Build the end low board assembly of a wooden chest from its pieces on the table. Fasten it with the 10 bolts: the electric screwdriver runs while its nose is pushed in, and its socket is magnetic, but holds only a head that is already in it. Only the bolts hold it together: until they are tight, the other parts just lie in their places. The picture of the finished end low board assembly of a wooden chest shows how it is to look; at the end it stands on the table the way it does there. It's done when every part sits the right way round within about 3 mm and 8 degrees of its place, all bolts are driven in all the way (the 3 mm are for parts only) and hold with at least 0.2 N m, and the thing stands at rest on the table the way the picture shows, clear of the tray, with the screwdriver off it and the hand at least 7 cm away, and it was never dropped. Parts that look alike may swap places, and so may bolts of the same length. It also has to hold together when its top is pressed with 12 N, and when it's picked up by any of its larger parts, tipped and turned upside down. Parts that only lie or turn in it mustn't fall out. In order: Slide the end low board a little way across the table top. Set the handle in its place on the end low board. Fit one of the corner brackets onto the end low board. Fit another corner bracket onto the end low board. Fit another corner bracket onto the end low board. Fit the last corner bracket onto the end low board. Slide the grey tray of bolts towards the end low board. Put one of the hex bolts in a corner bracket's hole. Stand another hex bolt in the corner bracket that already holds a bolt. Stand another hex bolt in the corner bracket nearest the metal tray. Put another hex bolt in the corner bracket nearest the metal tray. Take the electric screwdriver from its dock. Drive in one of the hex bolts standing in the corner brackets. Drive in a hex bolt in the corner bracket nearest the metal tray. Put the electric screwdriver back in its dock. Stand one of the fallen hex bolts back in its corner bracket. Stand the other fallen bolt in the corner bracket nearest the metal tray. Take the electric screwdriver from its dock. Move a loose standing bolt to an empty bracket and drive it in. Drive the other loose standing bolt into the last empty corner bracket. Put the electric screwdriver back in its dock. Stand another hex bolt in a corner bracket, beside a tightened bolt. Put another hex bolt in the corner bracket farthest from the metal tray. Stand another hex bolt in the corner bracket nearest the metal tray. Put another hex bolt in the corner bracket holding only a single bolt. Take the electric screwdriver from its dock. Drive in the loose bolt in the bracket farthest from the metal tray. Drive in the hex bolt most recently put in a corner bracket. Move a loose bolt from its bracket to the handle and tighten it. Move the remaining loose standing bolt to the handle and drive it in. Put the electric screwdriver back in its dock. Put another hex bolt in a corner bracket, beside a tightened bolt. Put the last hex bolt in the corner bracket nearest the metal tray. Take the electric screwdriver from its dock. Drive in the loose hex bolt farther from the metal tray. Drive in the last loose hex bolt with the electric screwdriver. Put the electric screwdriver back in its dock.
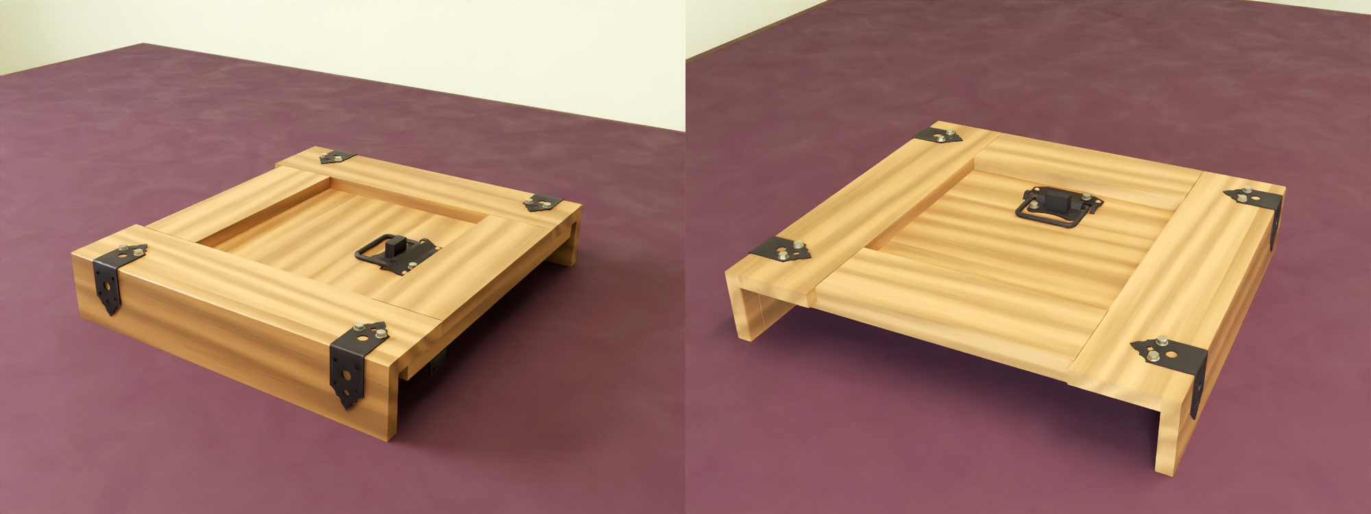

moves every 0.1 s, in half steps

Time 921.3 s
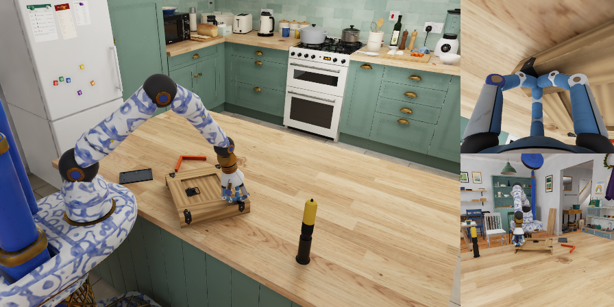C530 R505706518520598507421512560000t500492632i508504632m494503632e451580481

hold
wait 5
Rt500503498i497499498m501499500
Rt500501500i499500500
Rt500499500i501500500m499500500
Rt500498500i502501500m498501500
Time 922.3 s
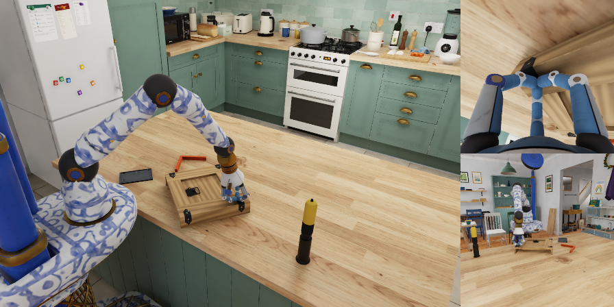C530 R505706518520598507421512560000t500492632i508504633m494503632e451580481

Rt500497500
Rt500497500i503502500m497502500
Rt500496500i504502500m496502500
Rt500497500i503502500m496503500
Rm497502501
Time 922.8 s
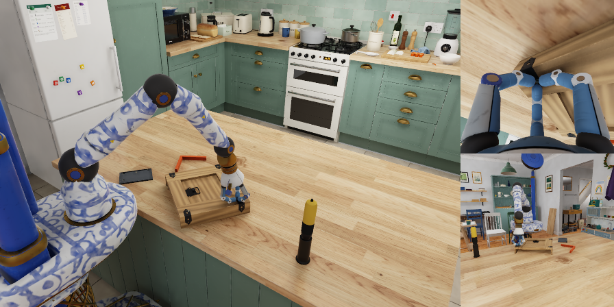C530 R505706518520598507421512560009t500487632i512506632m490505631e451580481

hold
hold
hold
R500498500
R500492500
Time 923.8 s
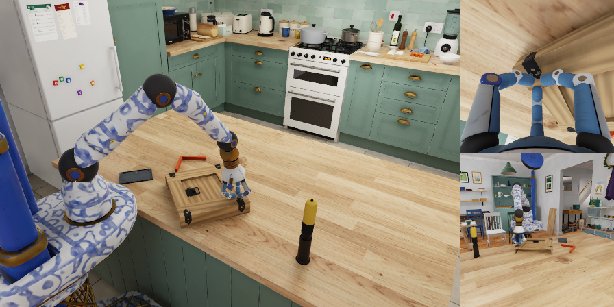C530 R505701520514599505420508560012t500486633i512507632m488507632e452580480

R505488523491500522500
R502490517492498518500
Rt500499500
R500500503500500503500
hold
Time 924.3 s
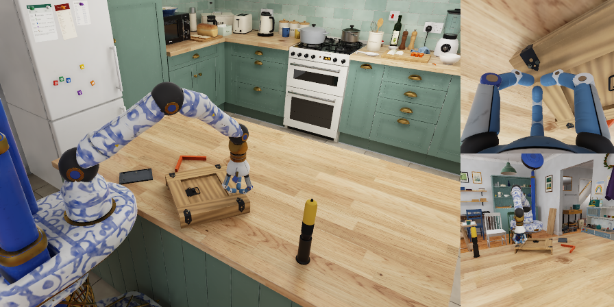C530 R505699523501600500419501559013t500486633i512507632m487507632e455586481

hold
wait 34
R493494504500502500500
R478484512500504500500
R458482525500510500500
R433490540500514500500
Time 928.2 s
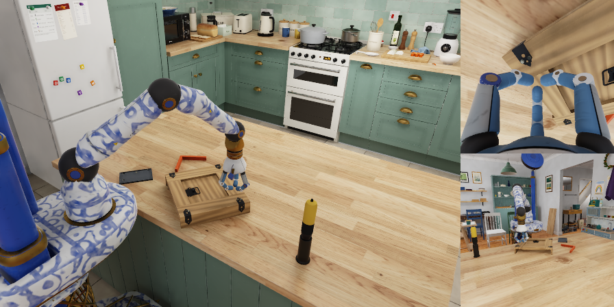C530 R500697526501600500422501562013t500485633i512507632m487507632e453582483

R415498549499518501500
R407498553499520501500
R407498556500520500500
R409500555501520501500
R412502555500520503500
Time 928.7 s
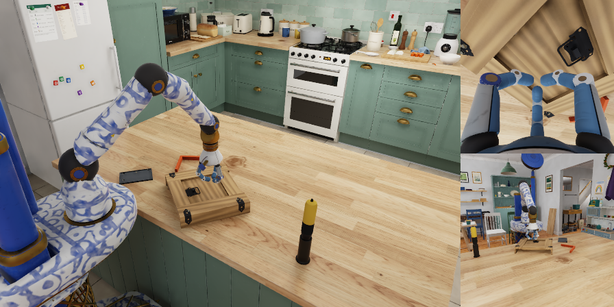C530 R477697541502600500434501575013t500485633i512507632m487507632e442574493

R410500556500518503500
R409500557500518500500
R409502555500520500500
R409504552500520500500
R409502552501520501500
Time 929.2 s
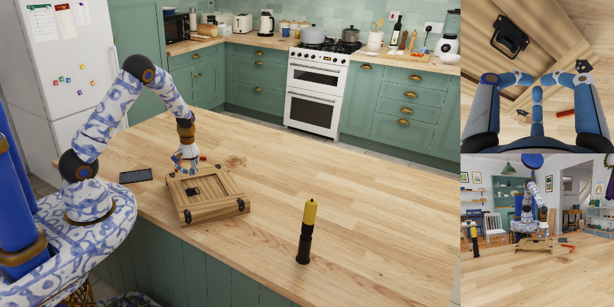C530 R453697556502600500449501586013t500485633i512507632m487507632e430571504

R407498553500520503500
R410498556500520503500
R412500558500520500500i501500500
R409500555500518500500
R407500553501518501500
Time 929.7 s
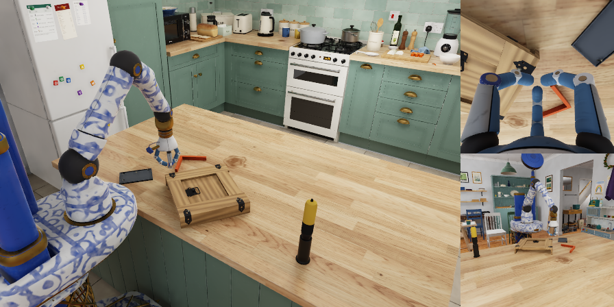C530 R432697570501600499464501593013t500485633i513507632m487507632e418571515

R409502555501520501500
R407502556500520500500
R406504557500520500500
R407506556501520501500
R410512553501520501500
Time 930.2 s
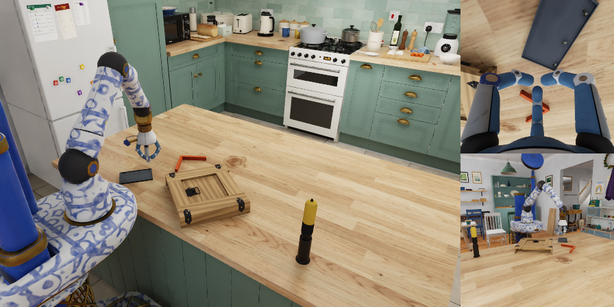C530 R405698586501600499484501599014t500485633i513507632m487507632e404575526

R426524544500516500500
R452544528500510500500
R478552512
R494546503
R500530500
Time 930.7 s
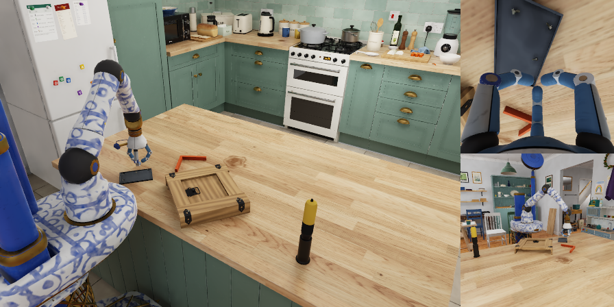C530 R394709593500600499492501600014t500485633i513507632m487507632e397583534

R501514499
hold
R501500499
hold
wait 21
R499500499
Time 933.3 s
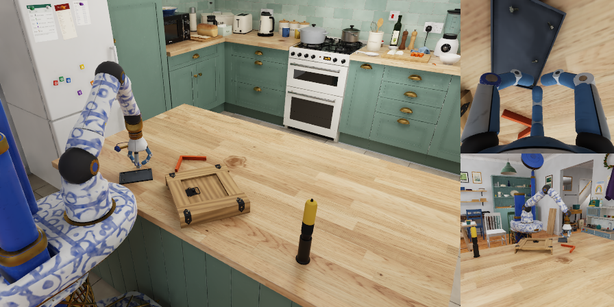C530 R394711593500600499492501600014t500485633i513507632m487507632e398584535

R492500486500508500500
R484498468501518499500
R478498455501524499500
R472500449500528500500
R474500448499528501500
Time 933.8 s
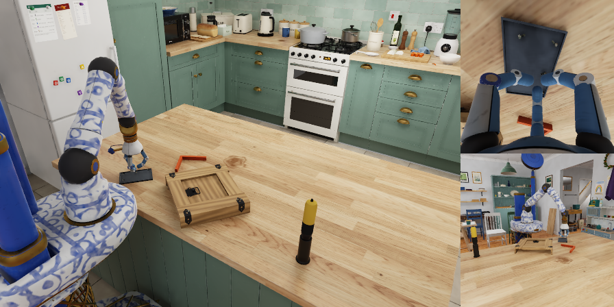C530 R391711586501600500505500600014t500485633i513507632m487507632e393580532

R475498450500528500500
R479498457500524500500
R483500467500518500500
R492500483
hold
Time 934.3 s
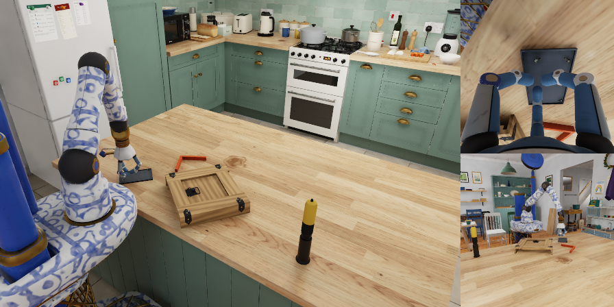C530 R386711575501600501526499596014t500485633i513507632m487507632e388575528

R500500500499500501500
hold
hold
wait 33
R497502500
R487510498494500503500
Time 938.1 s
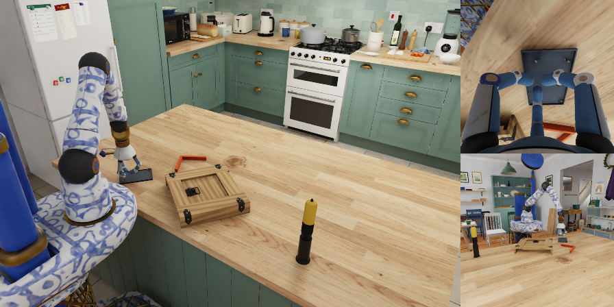C530 R386711575500600500527500596014t500485633i513507632m487507632e388575529

R477516496490500507500
R476518495488502508500
R479518495490502507500i499500500
R485516498
R490514498497500503500
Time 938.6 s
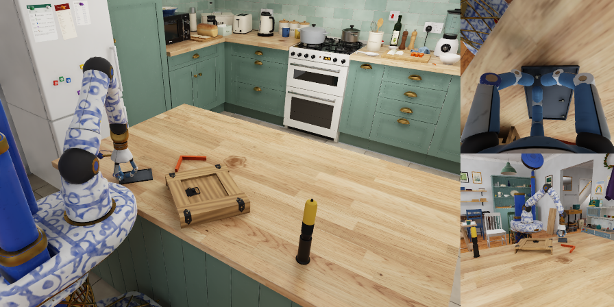C530 R380716573495600491527510596013t500485633i513507632m487507632e389580533

R496512498
R500510497
hold
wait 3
R500500500
hold
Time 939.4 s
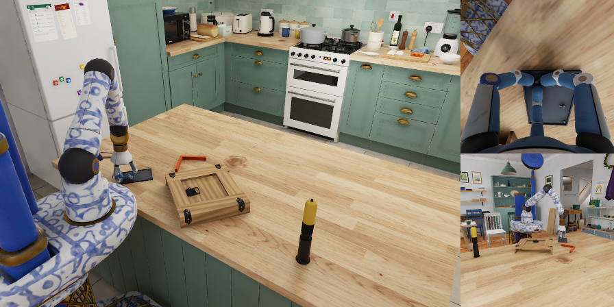C530 R379718573494599491527510596013t500485633i512507632m487507632e389582534

R500502500
R500504500
R500504500
R500504500
R500504500
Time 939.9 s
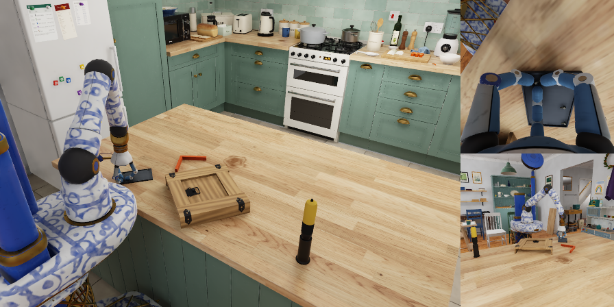C530 R379719573494599491527510596013t500485633i512507632m487507632e389583535

R501504501
R501506501
R500500500m500500501
Ri501500501
hold
Rm499501501
Rm499501502
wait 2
Rt500504500i496498500m503499501
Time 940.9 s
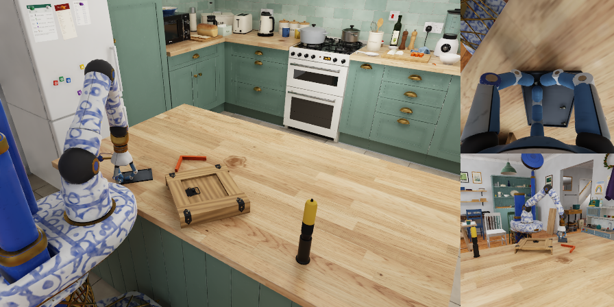C530 R379719573494599491527510596013t500485633i513507633m488507632e389583535

Rt500505500i495498500m504498500
R500502500t500505500i495498500m504498500
Rt500505500i495497500m504497500
Rt500500499i499499499m501500499
Rt500502498i496498497m503498497
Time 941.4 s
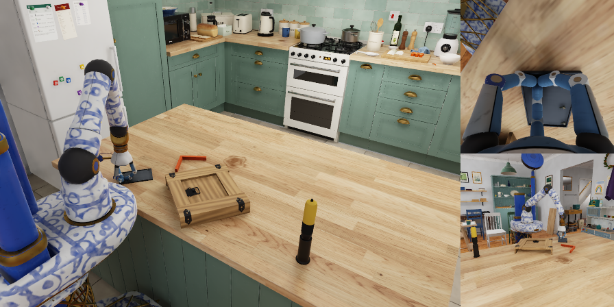C530 R379719573494599491527510596004t500490633i508505633m491505633e389583535

Rt500502497i496498496m504498496
hold
hold
R500498500
R500488500
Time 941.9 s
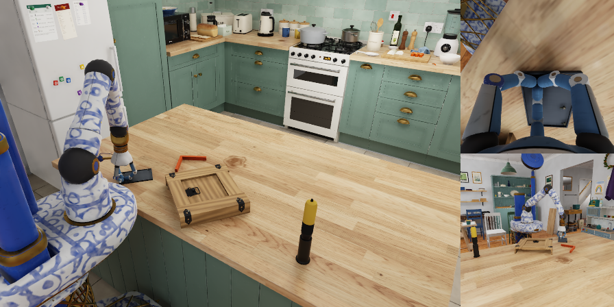C530 R379719573494599491527510596004t500490632i508505632m491505632e389583535

R500474500
R499456499
R506438497m504497497
R521420497500496500500t500502499
R544424492500492500500
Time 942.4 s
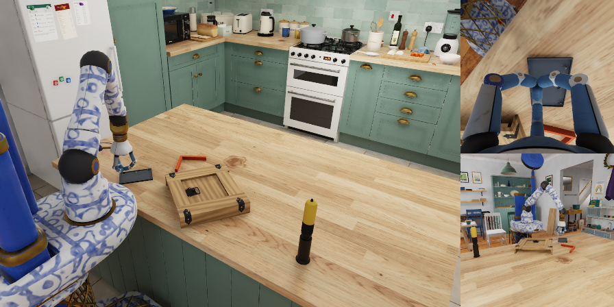C530 R382703573495600492525509596004t500490632i508505632m491505632e391574527

R574452486501486499500
R597482484501480499500
R604496480501478499500
R603500478503478500500
R601500480504478499500
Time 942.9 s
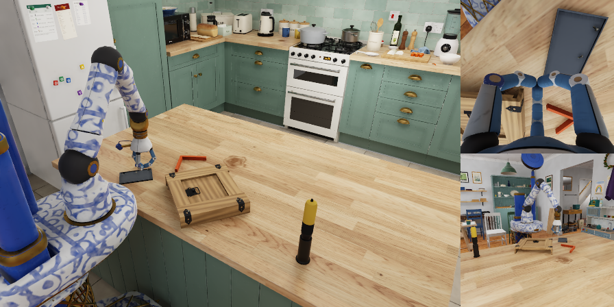C530 R407699568496600493507507600004t500490632i508505632m491505632e403569519

R603500481503480497500
R603500478503480497500
R604500477503478497500
R604500477503478497500
R606498478503480497500
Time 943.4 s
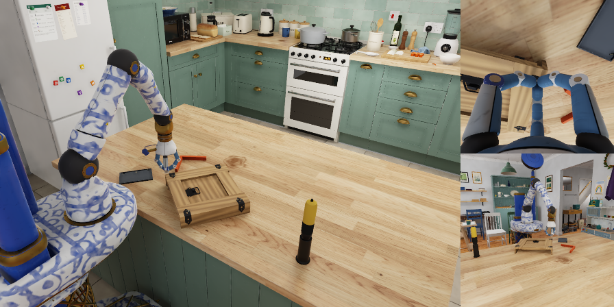C530 R435699562499600496487504599004t500490632i508505632m491505632e417570514

R607498477504480499500
R607498477504480499500
R607500477503478497500
R603504478503480497500
R596510480503482497500m504496497
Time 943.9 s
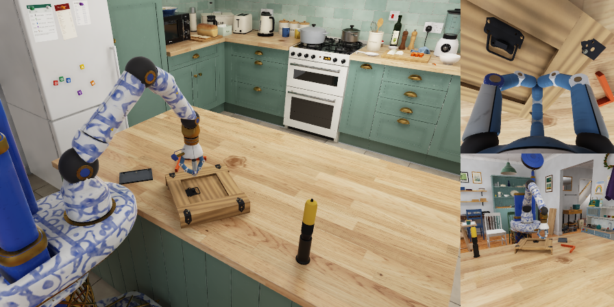C530 R462699556500600499469501595004t500490632i508505632m491505632e432574507

R574520480501484499500
R539532489501492499500
R513536496m504497497
R501530501
R500520503
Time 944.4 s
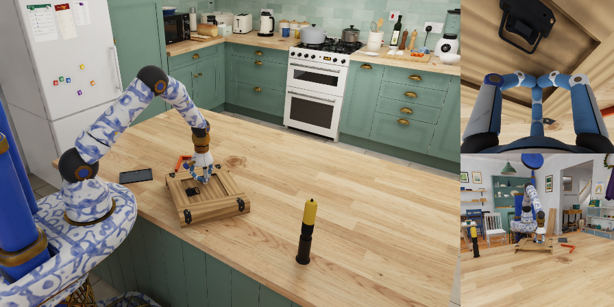C530 R470707554501600499464501593004t500490632i508504632m491505632e440580506

R499514501
R497510500
hold
hold
hold
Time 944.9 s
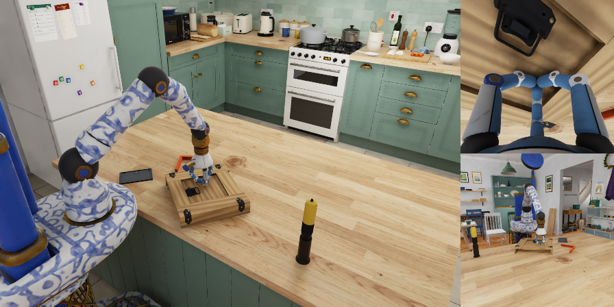C530 R469709554501600500464501593004t500490632i508504632m491505632e440582507

hold
hold
Rt500502499i497499498
Rt500501500i499500499m501499499
Rt500499500i501500500m499500500
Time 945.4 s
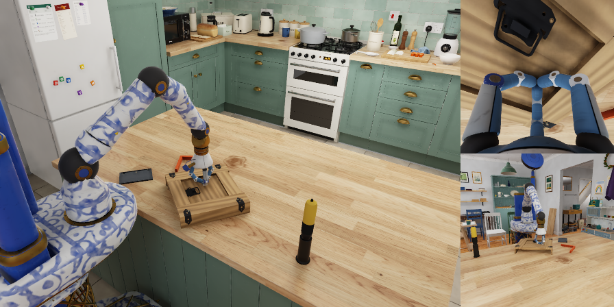C530 R469709554501600500464501593004t500490632i508505632m491505632e440582507

Ri501501500m499501500
Rt500498500i502501500m498501500
Rt500497500i503502500m497501500
Rt500497500m497501500
Ri503502500m498501500
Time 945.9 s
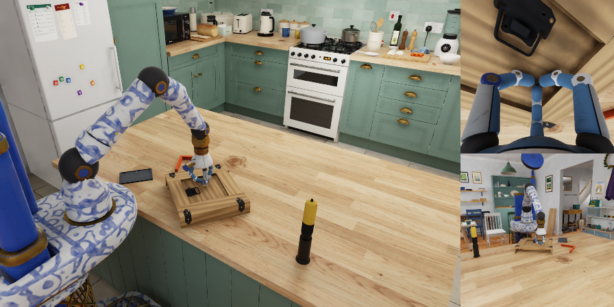C530 R469709554501600500464501593010t500486632i511506632m488506632e440582507

hold
Ri502501501m499501501
R500498500
R500492500
R499486501t500499501
R499484501500498500500
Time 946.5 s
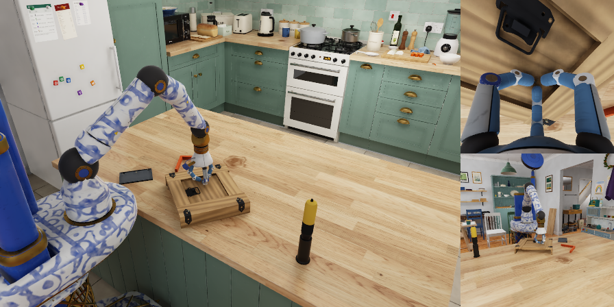C530 R469707554501600500464501593014t500485632i513507633m487507633e440581507

R500486503500494500500
R500488503500486500500
R498492504500478500500
R498494504500466500500
R497494506500458500500
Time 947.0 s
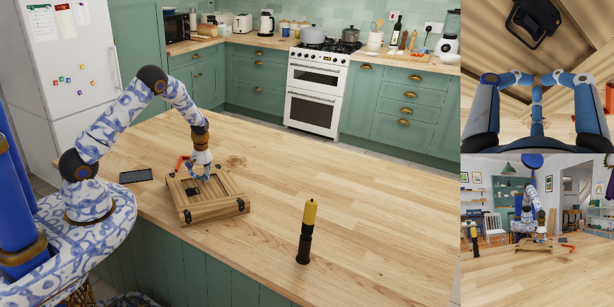C530 R468705555501600500445501584014t500485633i513507633m487507633e440580505

R497492508500452500500
R497490508500448500500
R497490508500446500500
R497492508500448500500
R497492508500450500500
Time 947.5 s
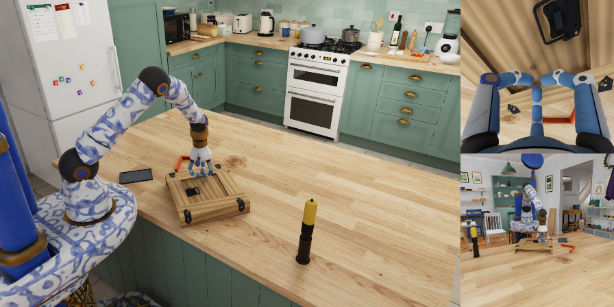C530 R466702556501600500413501549014t500485633i513507633m487507633e442580503

R497492508500454500500
R498494507500460500500
R497494506500466500500
R498496504500474500500
R500496503500480500500
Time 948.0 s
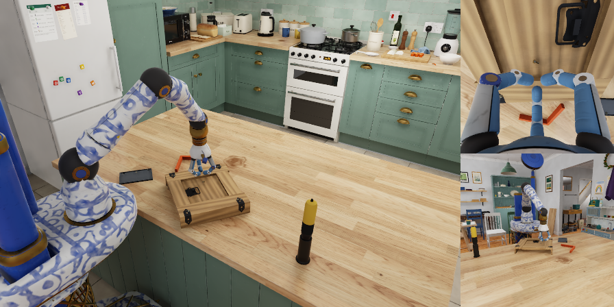C530 R466701556501600500402501518014t500485633i513507633m487507633e444581501

hold
hold
R500500500500500500500
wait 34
R499500499500498500500
R497500497500490500500
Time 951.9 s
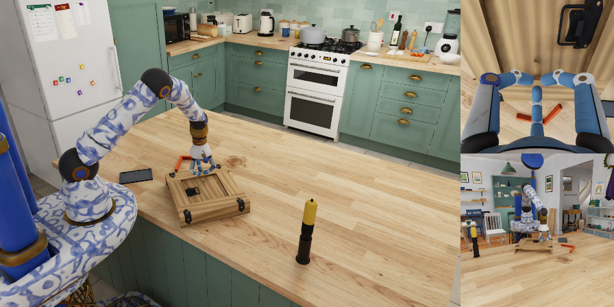C530 R466701556501600500401501515014t500485633i513507633m487507633e444581500

R497500497500482500500
R497500497500474500500
R497498494499470501500
R497498494499472501500
R497498497500474500500
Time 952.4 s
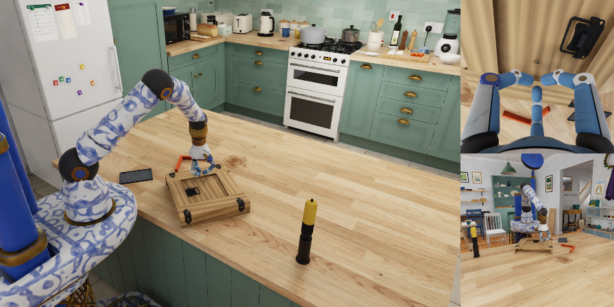C530 R465701554501600500400501492014t500485633i513507633m487507633e445581499

R499500499500478500500
R500500497501484501500
hold
R500498500
hold
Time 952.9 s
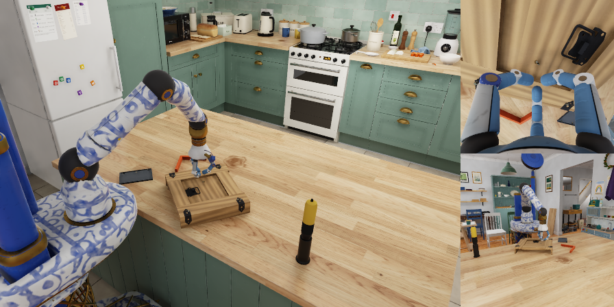C530 R465700553500600501402500481014t500485633i513507633m487507633e446581497

hold
R500500500
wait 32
R500500500500504500500
R501502499500514500500
R501502499500524500500
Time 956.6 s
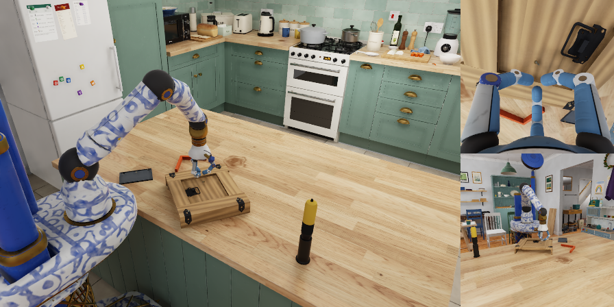C530 R465701554500600501401500488014t500485633i513507633m487507633e446581497

R502504496499536499500
R503504494499546499500
R506506495500552500500
R506506495500556500500
R505506493500560500500
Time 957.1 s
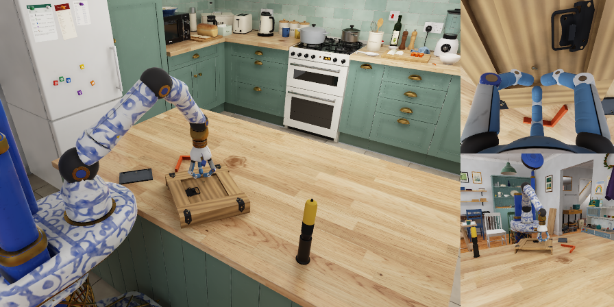C530 R466702554501600500406501533014t500485633i513507633m487507633e444580500

R503506494500560500500
R504506496500558500500
R506506495500558500500t500501500
R505506493500558500500
R503506494499556499500
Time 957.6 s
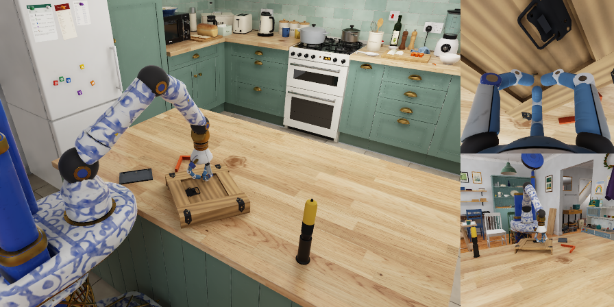C530 R468704554501600500437500578013t500486633i513507633m487507633e441580503

R503506494499552499500
R503504494500546500500
R502504496500538500500
R501504499500528500500
R500506500500518500500
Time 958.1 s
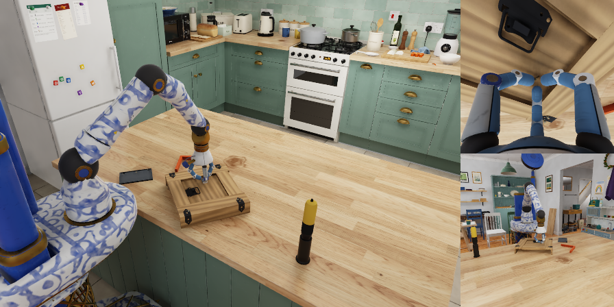C530 R470706554501600499468501595013t500486633i513507633m487507633e439580506

R501508499500510500500
R501512499500504500500
R500512500500502500500
hold
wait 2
R500500500
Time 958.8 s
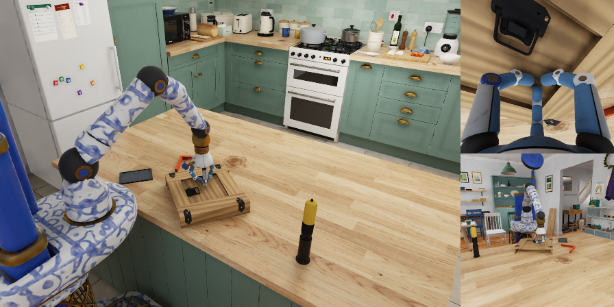C530 R470708554501600499472501596013t500486633i513507633m487507633e439581507

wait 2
R500502500
hold
R501504499
R501504499
R500504500
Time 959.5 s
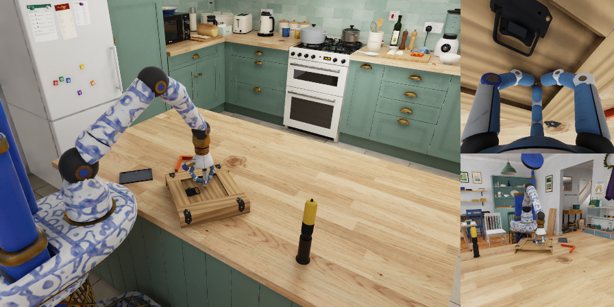C530 R470709554501600499472501596013t500486633i513507633m487507633e440581508

R500504500
R500504500m501500500
R500500500
Rt500499500
Ri499500500
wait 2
Rm500501500
Rm501500500
Rt500505500i496497500m504498500
hold
Rt500505500i496497500m504497500
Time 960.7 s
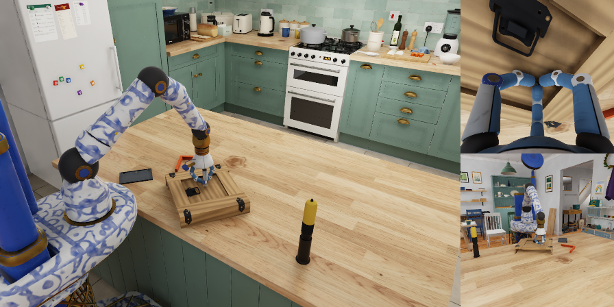C530 R470709554501600499472501596009t500487633i511506633m490506633e440582508

Rt500505500i496498500m504497500
Rt500501499i498499498m502499498
Rt500502497i496498496m504498496
hold
Ri496498497
